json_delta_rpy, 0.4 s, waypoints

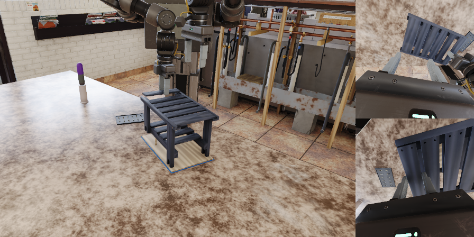R 472 9 219, 2 -3 -100, 77 64 0, 37. L 638 156 398, 0 0 -100, -71 -70 0, 70. Base. Camera 1545 254 624, -89 -15 -44, -18 98 3

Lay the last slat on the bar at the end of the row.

{"right": {"position": {"x": -2.5, "y": -1.2, "z": -10.7}, "rotation": {"roll": -0.3, "pitch": -0.7, "yaw": 0.0}, "grip": 0.24}}
